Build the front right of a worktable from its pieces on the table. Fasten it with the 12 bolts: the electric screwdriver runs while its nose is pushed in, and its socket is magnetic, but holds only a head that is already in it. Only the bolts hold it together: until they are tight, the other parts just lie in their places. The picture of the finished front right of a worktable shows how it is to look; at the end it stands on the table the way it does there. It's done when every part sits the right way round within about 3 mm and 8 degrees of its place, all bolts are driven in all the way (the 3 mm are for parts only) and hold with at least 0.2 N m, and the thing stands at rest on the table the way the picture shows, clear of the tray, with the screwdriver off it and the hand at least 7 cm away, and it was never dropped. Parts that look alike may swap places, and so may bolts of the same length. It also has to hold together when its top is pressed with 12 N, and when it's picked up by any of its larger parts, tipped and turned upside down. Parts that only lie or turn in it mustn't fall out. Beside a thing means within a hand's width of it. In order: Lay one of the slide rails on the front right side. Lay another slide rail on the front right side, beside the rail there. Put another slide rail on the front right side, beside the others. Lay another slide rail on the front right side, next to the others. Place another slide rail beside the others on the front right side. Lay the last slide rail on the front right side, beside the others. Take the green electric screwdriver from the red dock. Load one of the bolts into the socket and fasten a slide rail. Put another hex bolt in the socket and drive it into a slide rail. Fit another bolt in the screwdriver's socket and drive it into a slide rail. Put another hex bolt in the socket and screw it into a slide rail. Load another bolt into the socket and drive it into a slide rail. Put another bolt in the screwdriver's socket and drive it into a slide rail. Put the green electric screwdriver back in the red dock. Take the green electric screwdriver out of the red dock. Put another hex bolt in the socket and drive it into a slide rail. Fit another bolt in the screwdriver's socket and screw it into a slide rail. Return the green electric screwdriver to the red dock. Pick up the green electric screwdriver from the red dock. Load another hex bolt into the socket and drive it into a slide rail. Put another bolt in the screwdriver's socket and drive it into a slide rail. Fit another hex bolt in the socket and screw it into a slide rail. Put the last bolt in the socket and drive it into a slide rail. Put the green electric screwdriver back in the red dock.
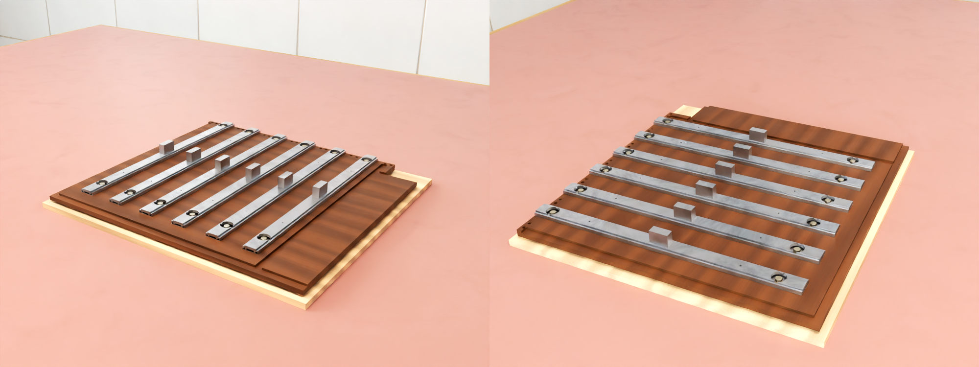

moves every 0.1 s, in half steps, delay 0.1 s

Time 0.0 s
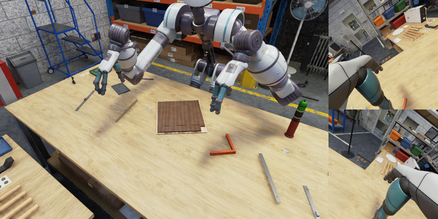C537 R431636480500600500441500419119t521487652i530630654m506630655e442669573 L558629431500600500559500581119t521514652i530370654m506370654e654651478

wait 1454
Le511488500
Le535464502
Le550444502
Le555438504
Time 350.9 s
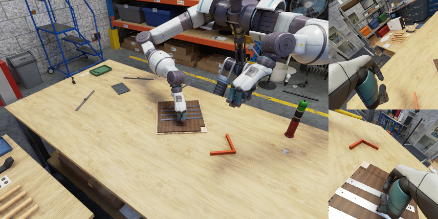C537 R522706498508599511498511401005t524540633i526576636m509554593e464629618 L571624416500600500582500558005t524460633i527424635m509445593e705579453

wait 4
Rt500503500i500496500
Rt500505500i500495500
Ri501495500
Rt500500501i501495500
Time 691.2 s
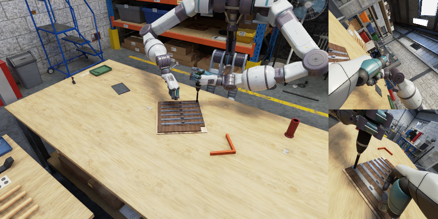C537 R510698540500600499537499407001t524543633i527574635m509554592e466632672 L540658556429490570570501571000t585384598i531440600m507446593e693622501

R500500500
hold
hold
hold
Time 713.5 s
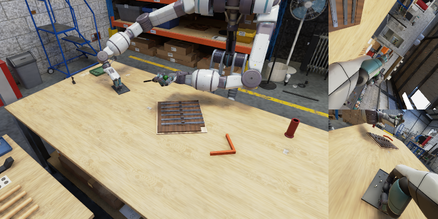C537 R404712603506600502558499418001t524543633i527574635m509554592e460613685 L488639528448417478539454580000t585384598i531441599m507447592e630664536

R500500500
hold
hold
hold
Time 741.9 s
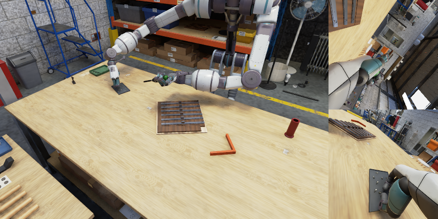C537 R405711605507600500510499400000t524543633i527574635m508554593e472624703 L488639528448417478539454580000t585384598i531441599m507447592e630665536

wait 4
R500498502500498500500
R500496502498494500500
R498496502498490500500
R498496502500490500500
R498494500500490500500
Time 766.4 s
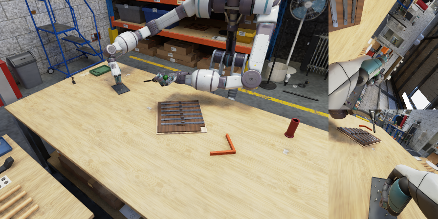C537 R411702602510599508517506402000t524549633i528565635m509554584e473628701 L488639528448417478539454580000t585384598i531441599m507447592e630665536

R516492482517522492500
R517490484517520492500
R519490484517520494500
R518492482517522494500
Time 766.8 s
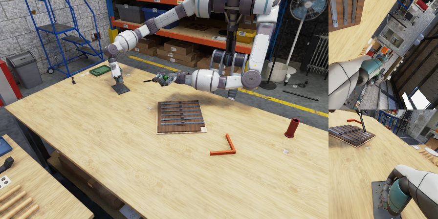C537 R415700599518597519502518402000t524549633i528565635m509554584e470624699 L488639528448417478539454580000t585384598i531441599m507447592e630665536

R518492482517522492500
R516490482517520492500
R517492484517520494500
R517494486517522494500
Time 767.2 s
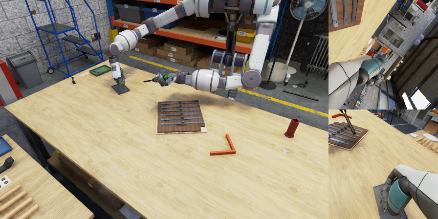C537 R419698595527592527488531406000t524549633i528565635m509554584e468623696 L488639528448417478539454580000t585384598i531441599m507447592e630665536

R517496486517522492500
R517494484517520492500
R519494484517520494500
R519494484517520494500t500503499
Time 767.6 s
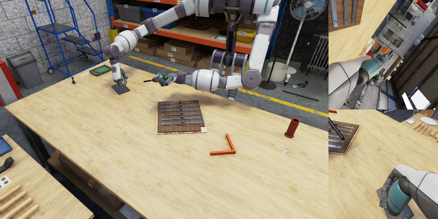C537 R423697592537587534476544414000t524549633i528565635m509554584e466623691 L488639528448417478539454580000t585384598i531441599m507447592e630665536

R519494484517520494500
R517494484517522492500
R517494486517522492500
R517494486517520492500
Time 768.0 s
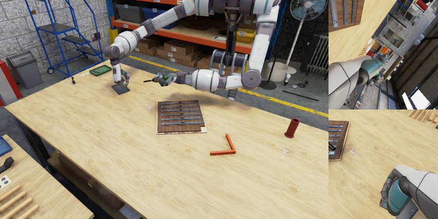C537 R427696589547580538465556425000t524550633i528565635m509554584e465624686 L488639528448417478539454580000t585384598i531441599m507447592e630665536

R517494486517520494500
R516496488517518494500
R512496491513514495500
R509498494507508496500
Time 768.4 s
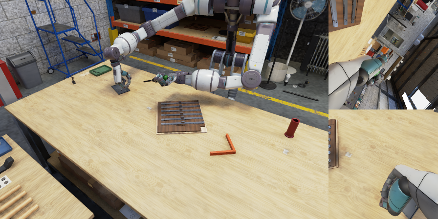C537 R431694586557572539458567438000t524550633i528565635m509554584e464626681 L488639528448417478539454580000t585384598i531441599m507447592e630665536

R503498497504504499500
hold
hold
hold
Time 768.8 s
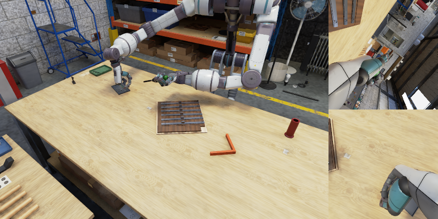C537 R433694585559570540457570443000t524550633i528565635m509554584e464627679 L488639528448417478539454580000t585384598i531441599m507447592e630665536

hold
hold
hold
hold
hold
hold
hold
hold
hold
hold
hold
hold
hold
hold
hold
hold
R500500500
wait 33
R503496497498502500500
R512492491493504506500
R521486483488506511500
R527482476485508514500t501503498
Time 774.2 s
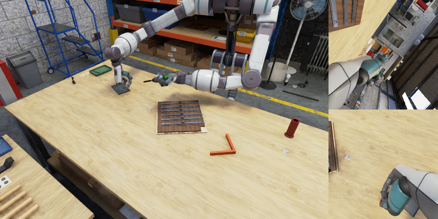C537 R434693584558573536454566441000t524550633i528565635m509554584e464626681 L488639528448417478539454580000t585384598i531441599m507447592e630665536

R533480472483510514500
R537478471483512514500
R537478473483512514500
R535478474481510515500e508486537
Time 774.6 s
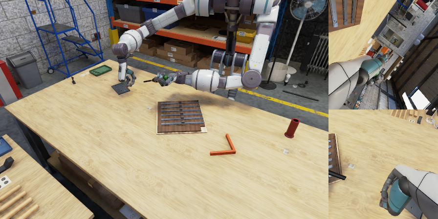C537 R441689577552582523443553438000t524550633i528565635m509554584e466625688 L488639528448417478539454580000t585384598i531441599m507447592e630665536

R535478474481510515500
R537478473481512515500
R539482473483510514500
R537480471481510516500
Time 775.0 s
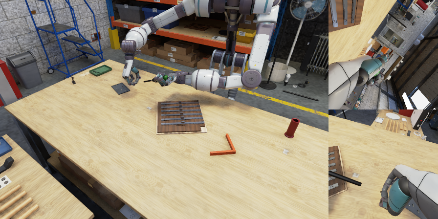C537 R448685571543590508432538437000t524550633i528565635m509554584e468623695 L488639528448417478539454580000t585384598i531441599m507447592e630664536

R535480472483510514500
R533480474486508511500
R529482475491504506500
R524486480497502503500
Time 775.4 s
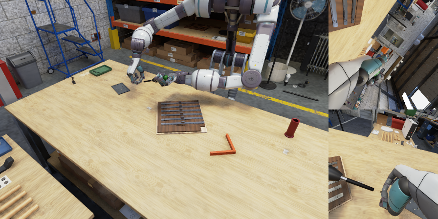C537 R455680564534594495425523438000t524550633i528565635m509554584e471626699 L488639528448417478539454580000t585384598i531441599m507447592e630664536

R518490488
hold
R502498500
hold
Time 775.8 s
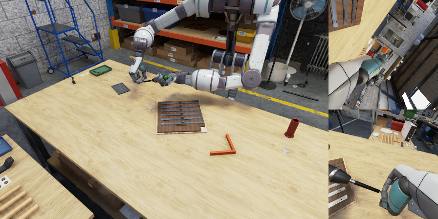C537 R458679562533594494425523438000t524550633i528565635m509554584e471627697 L488639528448417478539454580000t585384598i531441599m507447592e630664536

hold
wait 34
R502498500498500500500
R504498501497502503500
R504498501495502503500
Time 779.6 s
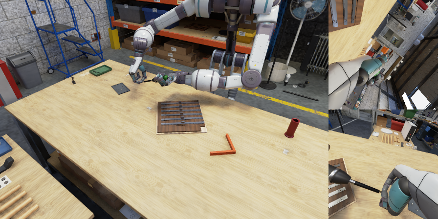C537 R458678562533594494425522438000t524550633i528565635m509554584e471627697 L488639528448417478539454580000t585384598i531441599m507447592e630664536

R504496501495502505500
R504496499
hold
R501500496502500498500
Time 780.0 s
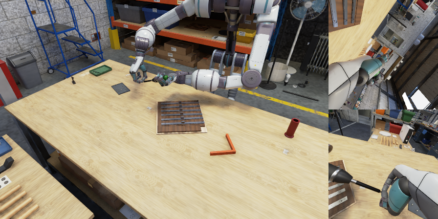C537 R459678562530595490423518438000t524550633i528565635m509554584e472628699 L488639528448417478539454580000t585384598i531441599m507447592e630664536

R502500498503498497500
R502500498503498497500
R502500500503498497500
hold
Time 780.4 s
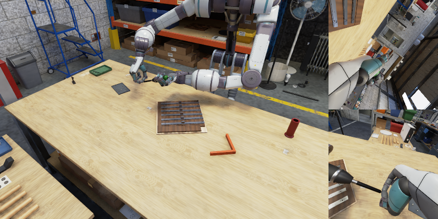C537 R459678561532594492424521438000t524550633i528565635m509554584e472628697 L488639528448417478539454580000t585384598i531441599m507447592e630664536

R500498500502498498500
R500500500503498497500
R500500500503498497500
R500500498503498497500
